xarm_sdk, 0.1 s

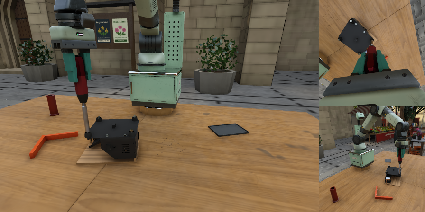R 524 -90 279, 0 0 -100, 94 -35 1, 30. Camera 934 229 353, -92 -21 -32, -22 97 0
arm.set_servo_cartesian([524.0, -89.6, 278.7, 179.7, 0.1, 69.8])
arm.set_gripper_position(272)

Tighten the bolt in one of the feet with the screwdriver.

arm.set_servo_cartesian([524.8, -89.2, 273.1, 179.7, 0.0, 69.8])
arm.set_gripper_position(2)
